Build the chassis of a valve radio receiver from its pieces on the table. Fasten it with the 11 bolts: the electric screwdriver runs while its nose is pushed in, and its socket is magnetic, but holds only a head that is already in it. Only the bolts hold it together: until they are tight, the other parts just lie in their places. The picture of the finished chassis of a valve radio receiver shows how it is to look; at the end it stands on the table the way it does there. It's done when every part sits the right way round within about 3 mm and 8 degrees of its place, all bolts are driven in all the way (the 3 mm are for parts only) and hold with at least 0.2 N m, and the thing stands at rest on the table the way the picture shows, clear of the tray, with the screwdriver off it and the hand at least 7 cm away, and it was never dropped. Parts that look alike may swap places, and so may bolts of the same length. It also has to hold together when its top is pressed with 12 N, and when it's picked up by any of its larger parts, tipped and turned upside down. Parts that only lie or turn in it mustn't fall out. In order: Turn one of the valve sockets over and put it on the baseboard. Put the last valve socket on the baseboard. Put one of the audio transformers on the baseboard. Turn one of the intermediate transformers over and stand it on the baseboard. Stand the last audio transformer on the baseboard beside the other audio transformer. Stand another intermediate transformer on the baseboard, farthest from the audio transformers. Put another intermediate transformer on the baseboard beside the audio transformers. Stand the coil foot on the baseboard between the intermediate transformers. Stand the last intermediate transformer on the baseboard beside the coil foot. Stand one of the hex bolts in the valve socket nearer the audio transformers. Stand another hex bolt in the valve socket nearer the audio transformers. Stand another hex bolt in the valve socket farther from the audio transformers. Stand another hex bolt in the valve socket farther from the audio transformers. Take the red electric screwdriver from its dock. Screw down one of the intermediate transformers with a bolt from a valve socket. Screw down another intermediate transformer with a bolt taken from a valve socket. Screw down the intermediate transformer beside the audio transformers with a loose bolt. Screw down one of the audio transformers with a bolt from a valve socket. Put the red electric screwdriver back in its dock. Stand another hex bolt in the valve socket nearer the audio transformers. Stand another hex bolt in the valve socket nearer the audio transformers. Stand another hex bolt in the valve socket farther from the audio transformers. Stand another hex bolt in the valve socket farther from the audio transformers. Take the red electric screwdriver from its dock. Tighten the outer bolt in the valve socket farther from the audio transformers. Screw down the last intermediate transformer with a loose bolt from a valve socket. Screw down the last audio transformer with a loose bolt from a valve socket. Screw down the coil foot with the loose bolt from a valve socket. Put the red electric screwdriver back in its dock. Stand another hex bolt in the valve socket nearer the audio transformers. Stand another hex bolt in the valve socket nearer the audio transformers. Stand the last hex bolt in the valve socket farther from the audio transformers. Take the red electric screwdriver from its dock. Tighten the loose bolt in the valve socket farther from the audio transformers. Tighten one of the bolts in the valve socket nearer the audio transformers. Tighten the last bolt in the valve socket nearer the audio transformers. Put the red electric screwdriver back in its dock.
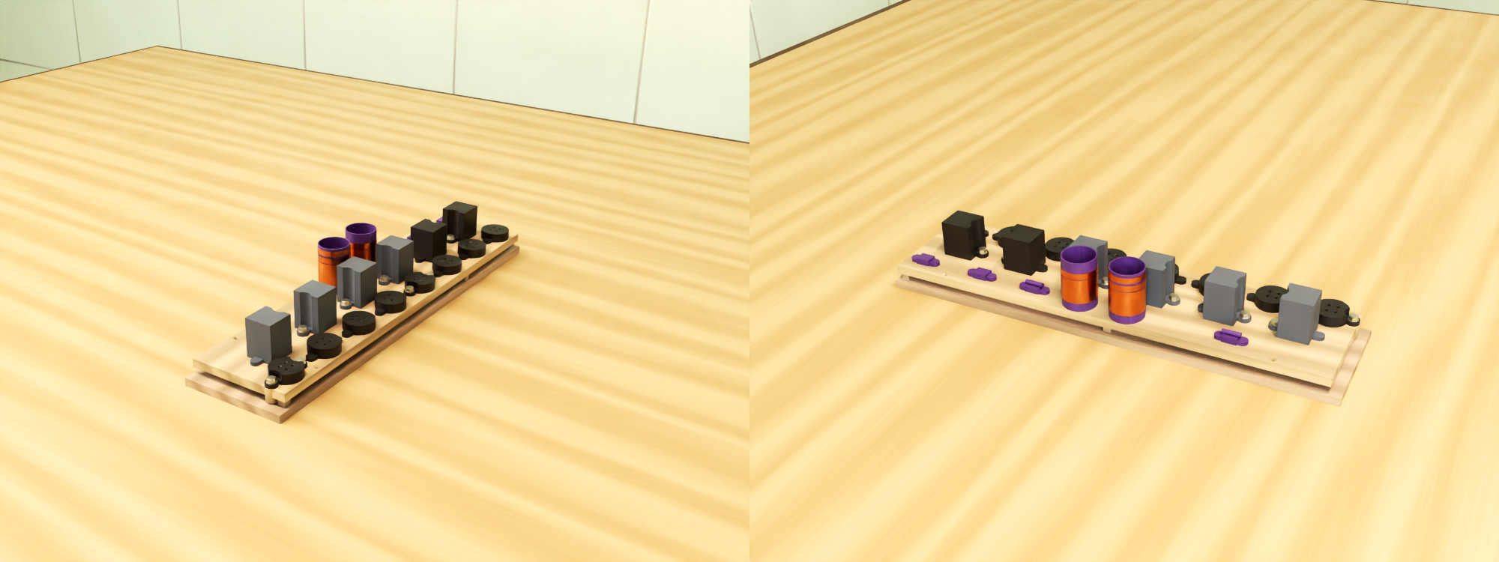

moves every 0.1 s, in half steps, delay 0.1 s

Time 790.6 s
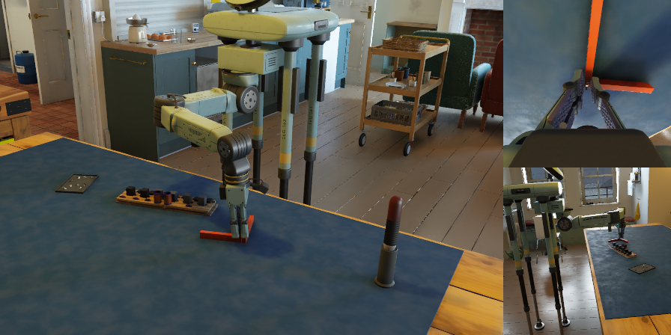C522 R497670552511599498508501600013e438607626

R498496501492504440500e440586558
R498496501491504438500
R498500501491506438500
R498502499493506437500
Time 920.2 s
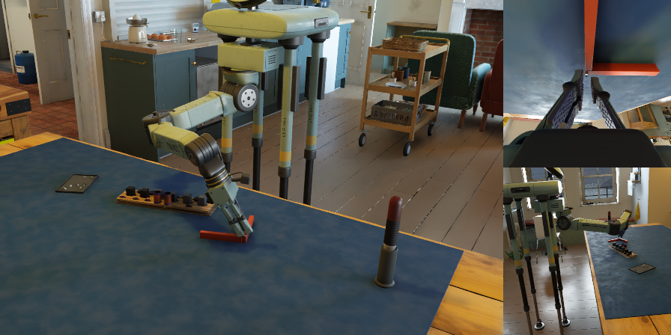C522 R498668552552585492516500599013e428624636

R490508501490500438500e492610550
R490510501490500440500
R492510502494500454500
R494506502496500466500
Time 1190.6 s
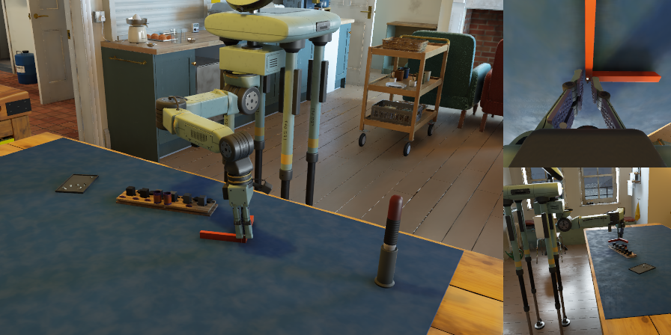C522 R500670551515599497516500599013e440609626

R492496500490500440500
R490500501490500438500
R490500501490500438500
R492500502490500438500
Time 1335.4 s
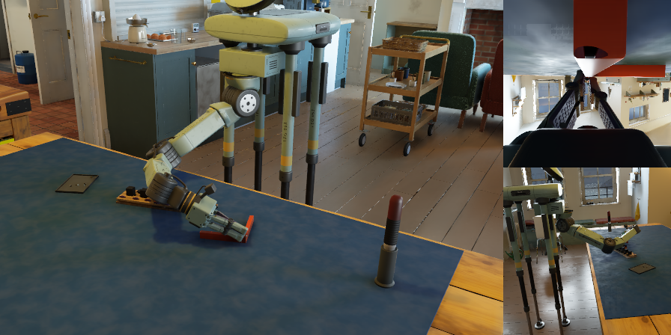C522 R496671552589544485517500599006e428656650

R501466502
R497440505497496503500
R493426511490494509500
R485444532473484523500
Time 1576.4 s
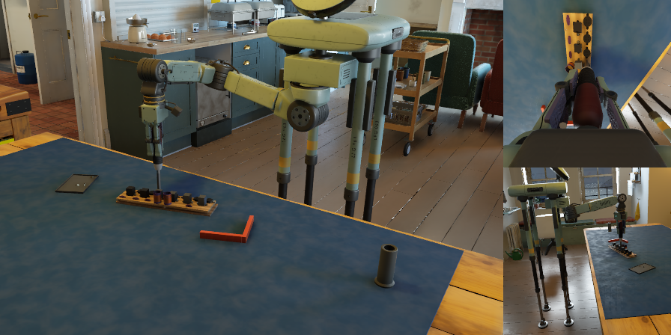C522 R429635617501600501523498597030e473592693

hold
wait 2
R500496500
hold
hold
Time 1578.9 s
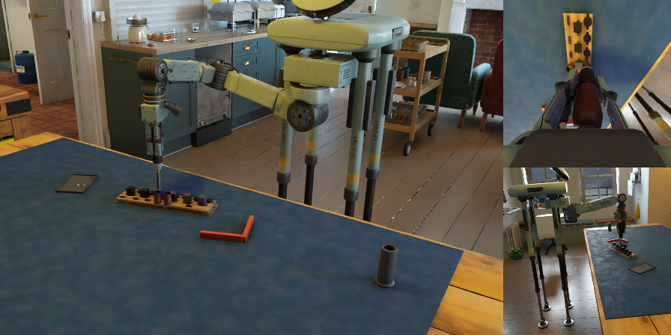C522 R429634617501600501523499597030e473591693

R502488501
R502478499
R501464498
R509448483
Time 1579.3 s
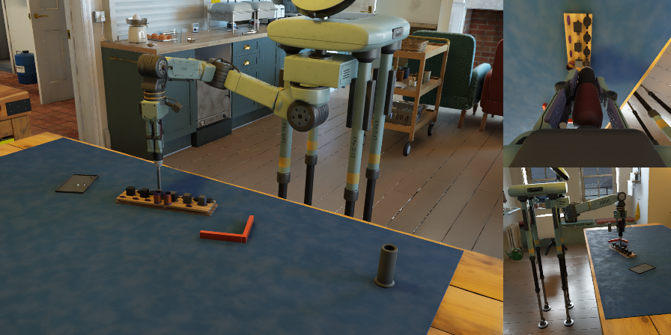C522 R430631617501600501523499597030e473590693

R521438466
R533450444
R538472434
R532500442
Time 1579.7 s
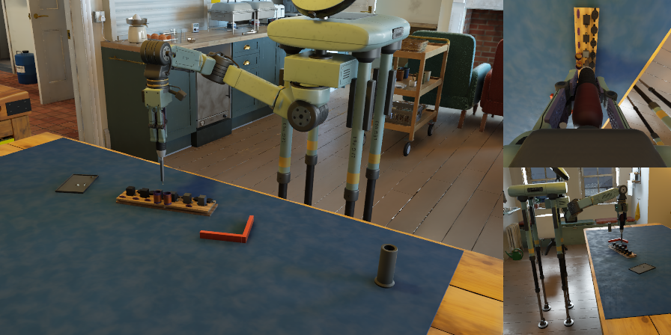C522 R435620608501600501523499597030e472584687

R522522462
R510532484
R505532496
R501518502
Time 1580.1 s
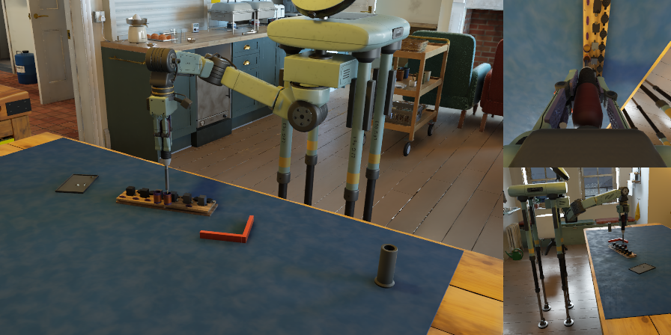C522 R439625601501600501523499597030e470585682

R501504502
hold
hold
hold
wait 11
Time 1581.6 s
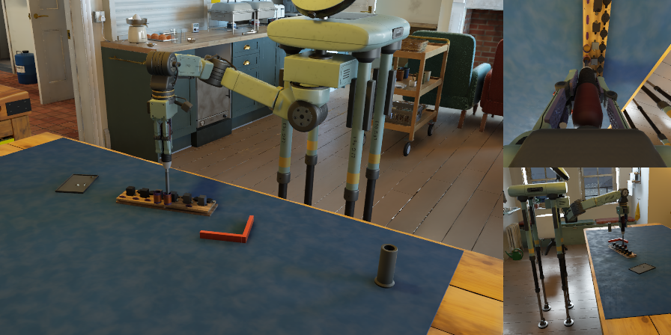C522 R439627601501600501523499597030e470586683

hold
hold
hold
hold
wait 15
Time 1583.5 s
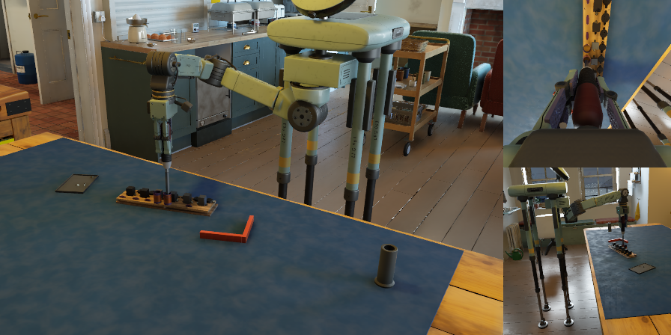C522 R439627601501600501523499597030e470586683

hold
hold
hold
hold
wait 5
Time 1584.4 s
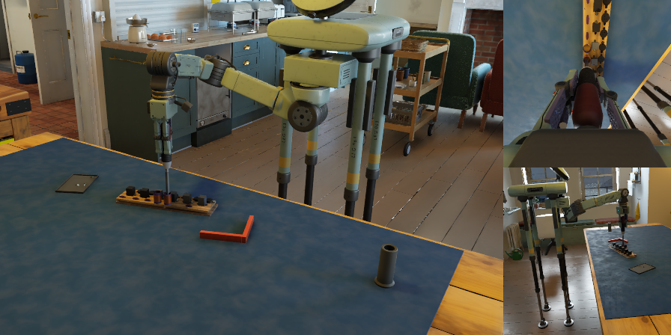C522 R439627601501600501523499597030e470586683

hold
hold
hold
hold
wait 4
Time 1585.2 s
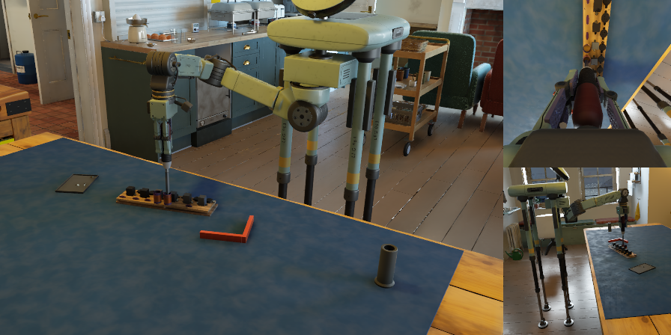C522 R439627601501600501523499597030e470586683

hold
hold
hold
hold
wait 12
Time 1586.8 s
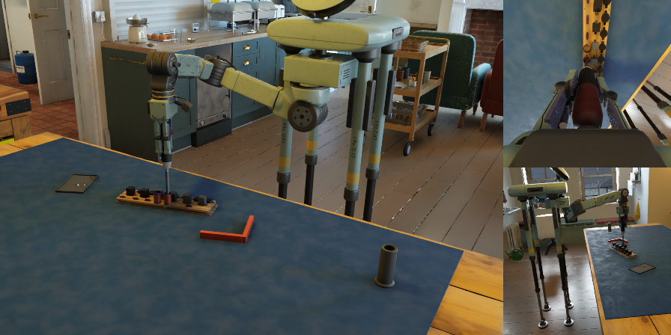C522 R439627601501600501523499597030e470586683

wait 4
R500500500
R498500501
R496502501
R498504501
R500506500
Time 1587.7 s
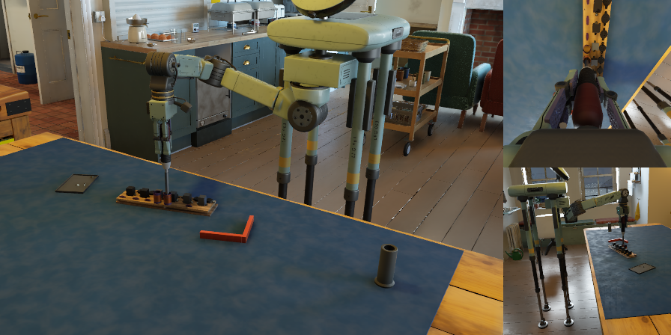C522 R439628601501600501523499597030e470586683

R500508500
R500510500
R500510500
R501508502
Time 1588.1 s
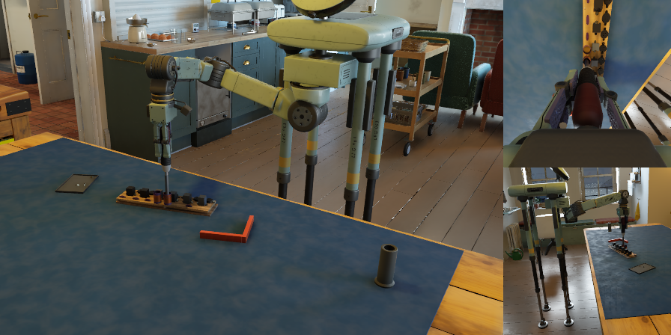C522 R439630601501600501523499597030e469587683

R501506502
R500506500
R500504500
R500504500
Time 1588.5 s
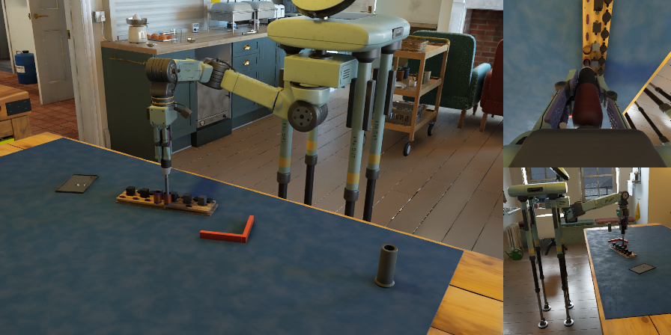C522 R439632601501600501523499597030e469588684

hold
R498502501
R500502500
R500502500
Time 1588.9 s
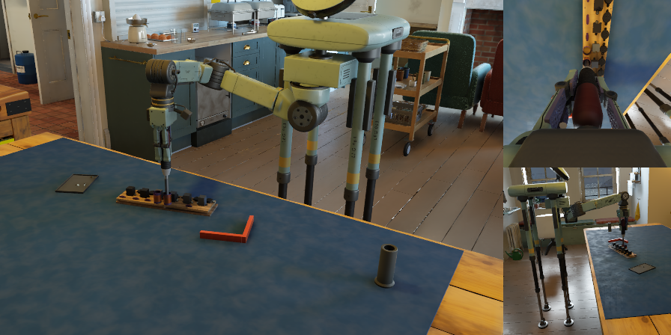C522 R438633601501600501523499597030e469589684

R502502501
R502502501
R500504500
hold
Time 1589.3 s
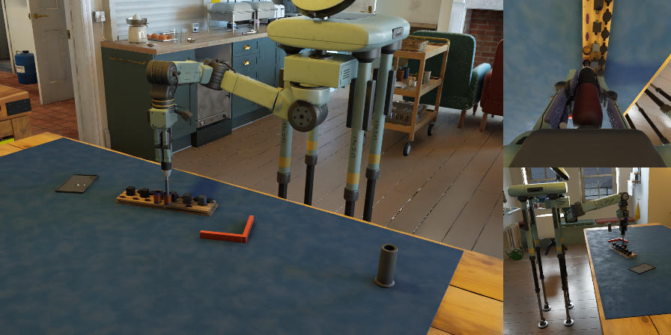C522 R439634601501600501523499597030e469589684

R500502500
R500504500
R500506500
R500498500
hold
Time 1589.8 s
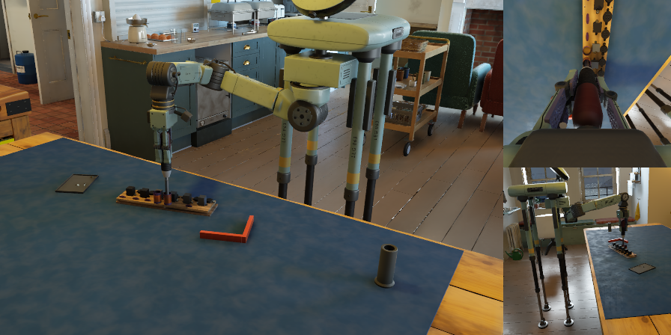C522 R439634601501600501523499597030e469590684

hold
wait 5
R500502500
R500506500
R500510500
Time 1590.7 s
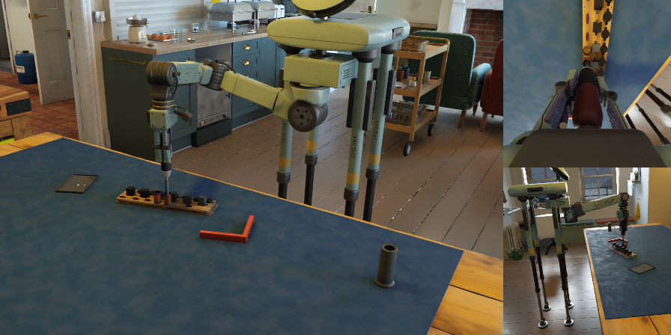C522 R439634601501600501523499597030e469590684

R500514500
R500512500
hold
hold
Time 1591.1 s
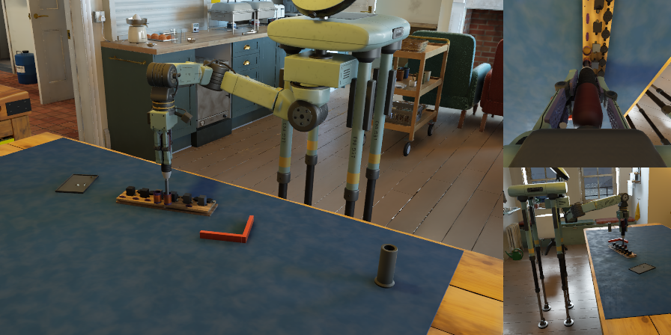C522 R439635601500600501523499597030e469590684

R499510498
hold
R499510498
R500512500
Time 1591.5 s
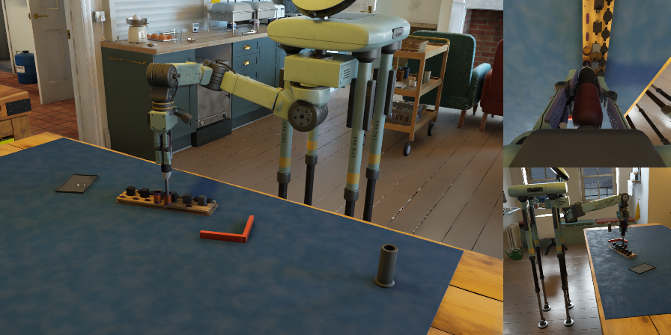C522 R439635601500600501523499597030e469590684

hold
hold
hold
R500512500
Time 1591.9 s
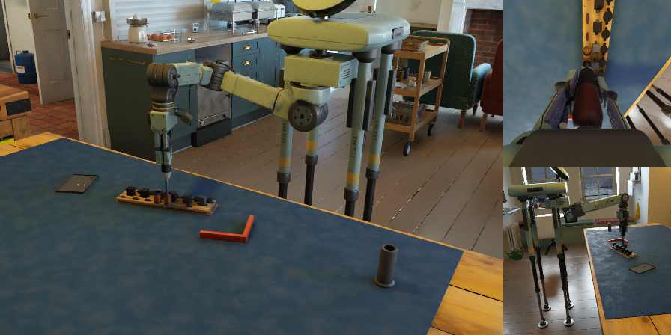C522 R439636601500600501523499597030e469590684

hold
R498512501
hold
hold
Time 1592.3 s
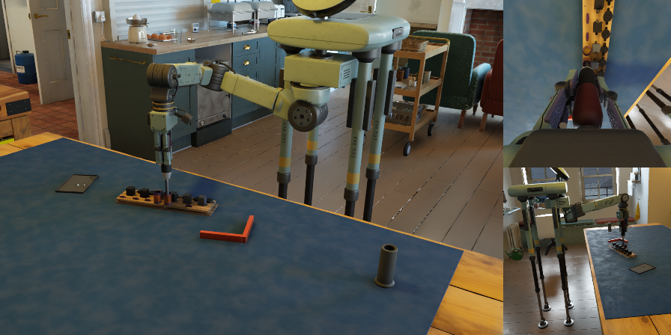C522 R439636601500600501523499597030e469590684

R499512498
hold
R498512501
R498512501
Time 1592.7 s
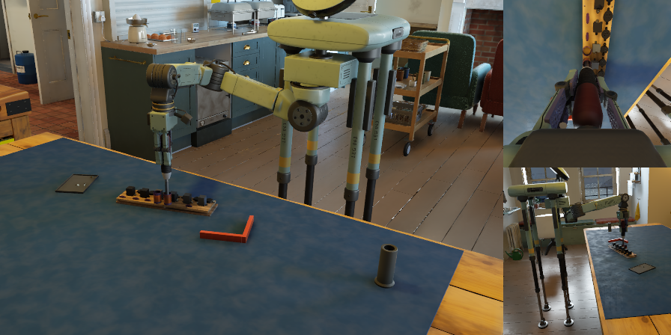C522 R439636601501600501523499597030e469590684

R498514501
hold
hold
hold
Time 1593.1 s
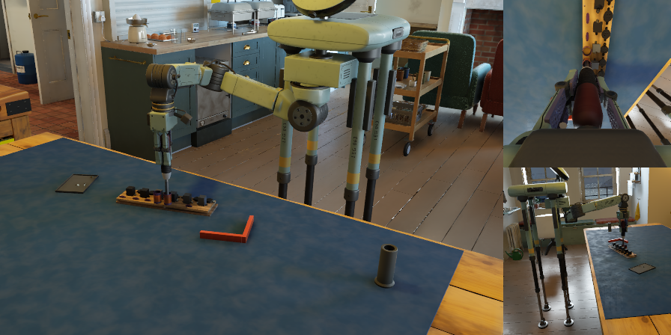C522 R439636601501600501523499597030e469591684

hold
R499514498
hold
hold
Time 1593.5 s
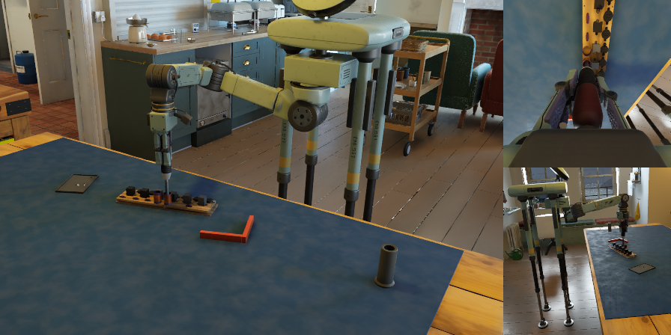C522 R439636601501600501523499597030e469591684

R498514501
hold
R499516498
R499518498
